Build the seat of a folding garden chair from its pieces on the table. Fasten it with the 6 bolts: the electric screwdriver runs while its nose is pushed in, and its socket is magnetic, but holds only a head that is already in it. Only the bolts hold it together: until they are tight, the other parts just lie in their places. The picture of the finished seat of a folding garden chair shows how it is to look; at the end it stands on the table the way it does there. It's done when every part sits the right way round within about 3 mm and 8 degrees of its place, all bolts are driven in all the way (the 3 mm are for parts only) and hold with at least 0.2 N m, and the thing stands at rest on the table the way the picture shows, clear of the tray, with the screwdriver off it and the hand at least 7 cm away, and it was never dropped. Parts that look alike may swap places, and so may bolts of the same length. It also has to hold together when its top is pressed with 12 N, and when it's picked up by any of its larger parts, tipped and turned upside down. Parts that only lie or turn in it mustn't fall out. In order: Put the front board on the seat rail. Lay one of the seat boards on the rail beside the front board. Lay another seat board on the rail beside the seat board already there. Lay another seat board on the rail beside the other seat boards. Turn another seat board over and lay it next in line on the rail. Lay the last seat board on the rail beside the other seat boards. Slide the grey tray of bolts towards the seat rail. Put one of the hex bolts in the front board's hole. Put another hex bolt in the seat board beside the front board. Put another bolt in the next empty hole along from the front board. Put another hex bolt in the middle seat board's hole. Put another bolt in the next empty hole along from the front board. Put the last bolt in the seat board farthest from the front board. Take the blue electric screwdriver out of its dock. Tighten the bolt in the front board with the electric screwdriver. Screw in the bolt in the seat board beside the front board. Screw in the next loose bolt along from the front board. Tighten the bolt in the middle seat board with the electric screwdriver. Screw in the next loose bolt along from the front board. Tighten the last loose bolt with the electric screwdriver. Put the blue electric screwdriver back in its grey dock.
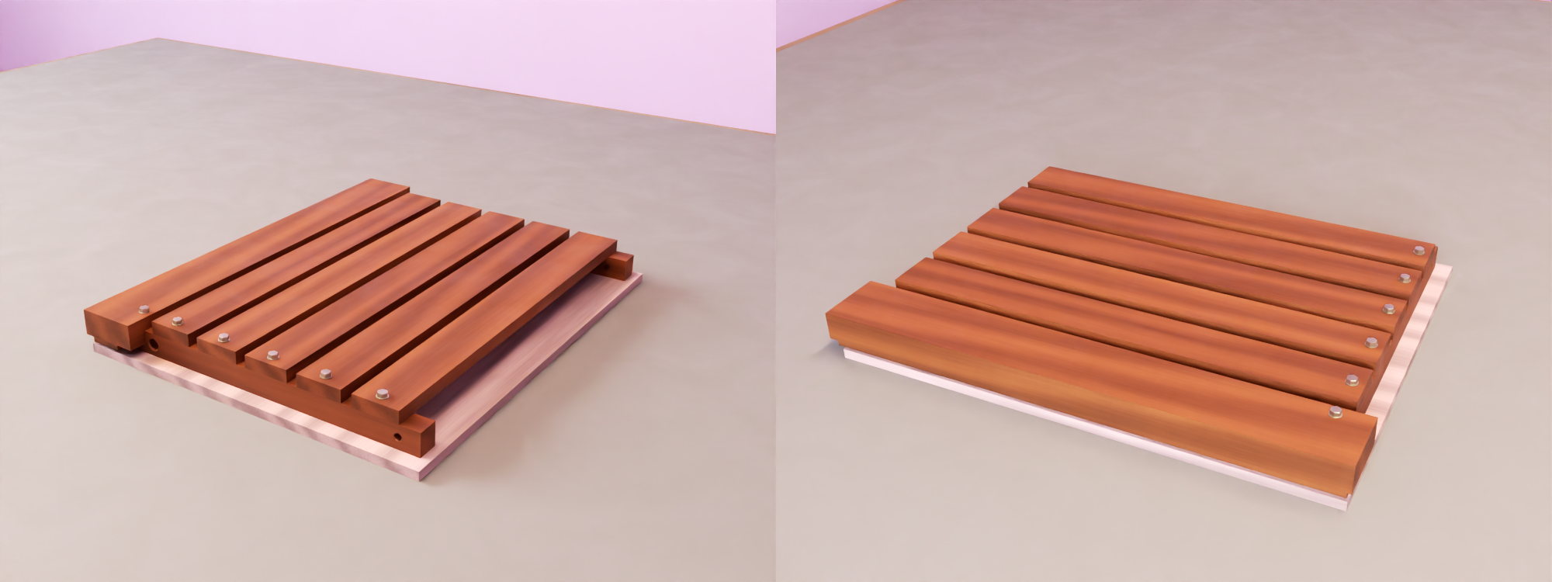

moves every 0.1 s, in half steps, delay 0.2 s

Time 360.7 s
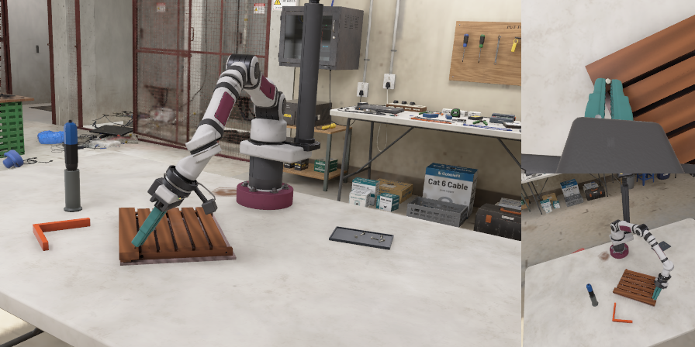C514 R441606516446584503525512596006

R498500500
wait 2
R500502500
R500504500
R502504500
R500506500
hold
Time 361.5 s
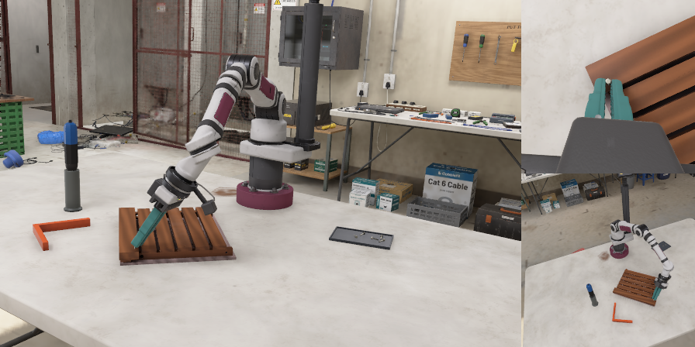C514 R441606516446584503524512596006

R500506502
hold
R500506502500500498500
hold
hold
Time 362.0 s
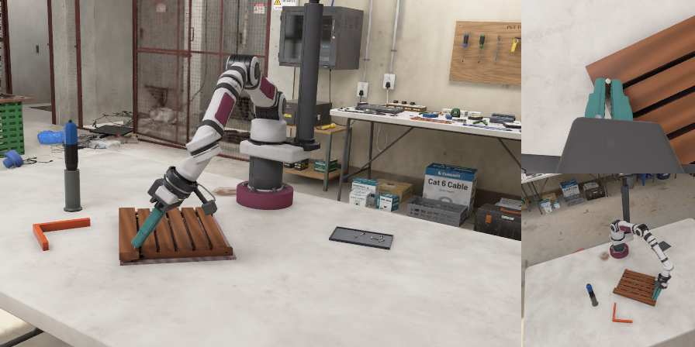C514 R441606516446584503524513596006

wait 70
R500504502
R500502502
R502498502
R502496500
hold
hold
R500502500
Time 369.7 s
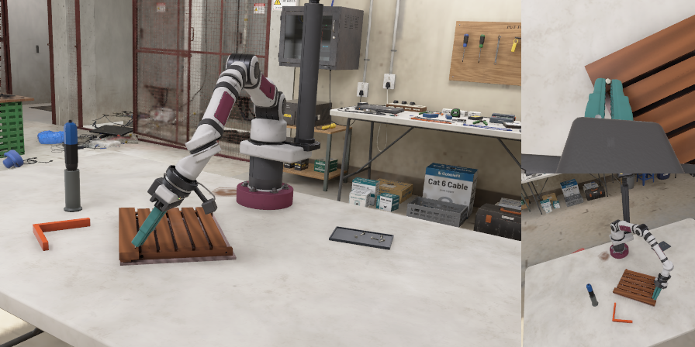C514 R441606516446584503524512596006

hold
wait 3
R500500498
R500502498
hold
R500504500
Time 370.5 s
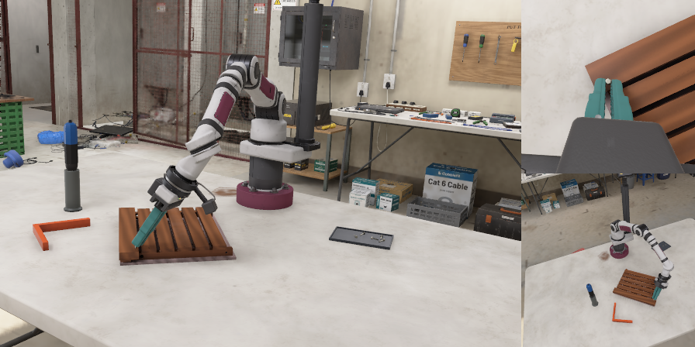C514 R441606516446584503524512596006

R500506500
hold
R500506502
hold
hold
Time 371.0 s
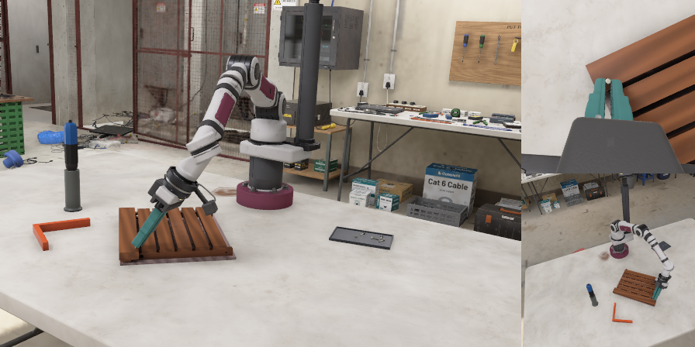C514 R441606516446584503524512596006

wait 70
R500504502
R500502502
R500500502
R500498502
hold
hold
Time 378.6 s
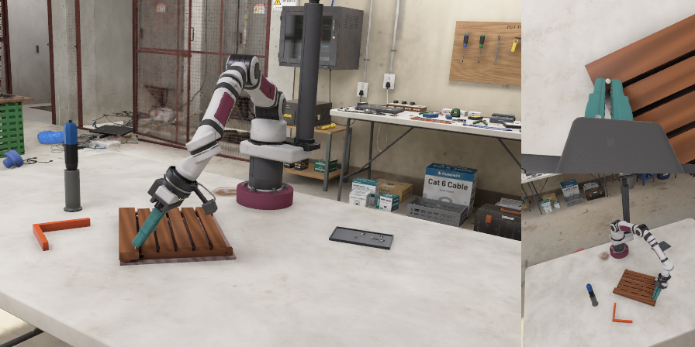C514 R441606516446584503524512596006

hold
hold
R498502500
hold
R498500498
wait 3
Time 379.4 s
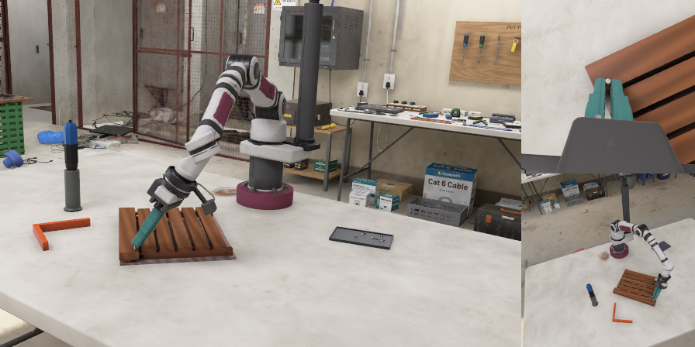C514 R441606516446584503524512596006

R500502500
R500506500
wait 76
R500504500
R500500500
R500498502
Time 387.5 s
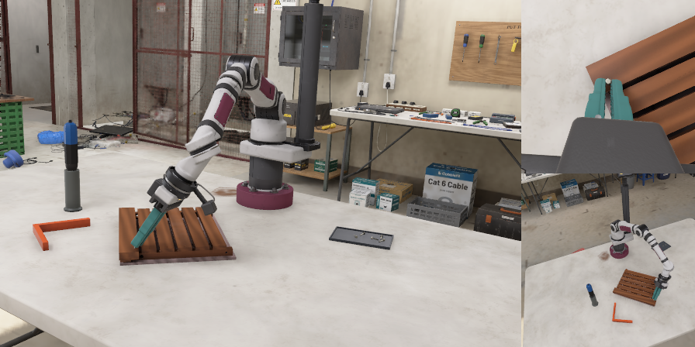C514 R441606516446584503524512596006

R500496502
hold
R502500500
R502502500
R500502500
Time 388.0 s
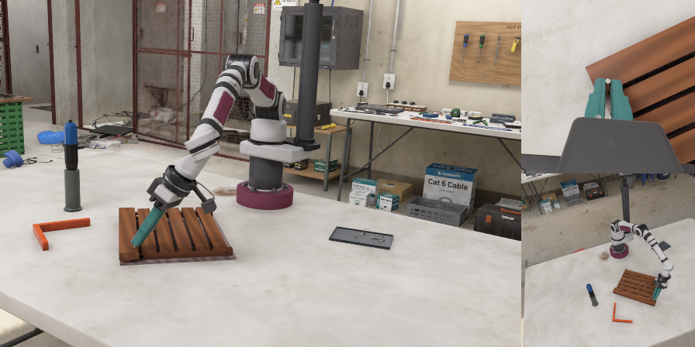C514 R441606516446584503524512596006

hold
R498500498
hold
hold
hold
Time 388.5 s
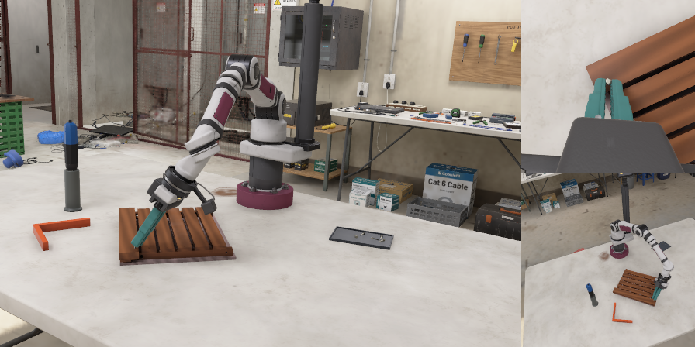C514 R441606516446584503524512596006

R502502500
R502506500
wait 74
R500504502
R500502500
R500500500500500498500
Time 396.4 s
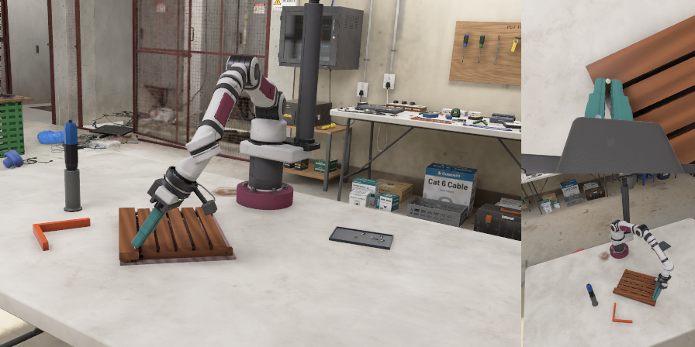C514 R441606516446584503524512596006

R500496500
hold
R500500500
R502502500
hold
